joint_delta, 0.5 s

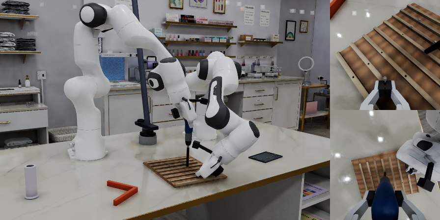R joints 28 -2 8 146 32 23 -64, 466 -73 208, 10 33 -94, 94 -33 -2, 34. L joints 28 61 5 72 41 71 49, 578 -100 32, -55 -46 -69, -64 77 0, 2. Camera 1574 -923 509, -82 54 -17, 55 84 1

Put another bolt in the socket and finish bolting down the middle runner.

R499489500502491506509466 L516504476498520504491501
